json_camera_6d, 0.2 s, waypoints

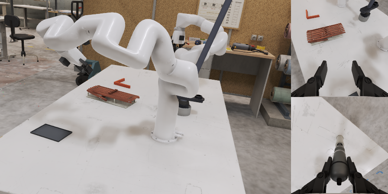R 257 -388 2156, -11 93 34, 91 -4 41, 35. L -290 -138 1249, 42 53 74, 72 31 -62, 60. Camera 593, 10 -93 -35
{"right": {"position": [0.257, -0.388, 2.156], "rotation": [-0.401, -0.359, 0.843, 0.909, -0.044, 0.414], "gripper": 0.035}, "left": {"position": [-0.290, -0.138, 1.249], "rotation": [0.555, -0.793, 0.252, 0.719, 0.305, -0.624], "gripper": 0.060}}

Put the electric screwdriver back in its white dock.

{"right": {"position": [0.255, -0.376, 2.160], "rotation": [-0.401, -0.361, 0.842, 0.909, -0.043, 0.415], "gripper": 0.020}, "left": {"position": [-0.290, -0.138, 1.249], "rotation": [0.556, -0.793, 0.251, 0.719, 0.306, -0.624], "gripper": 0.060}}
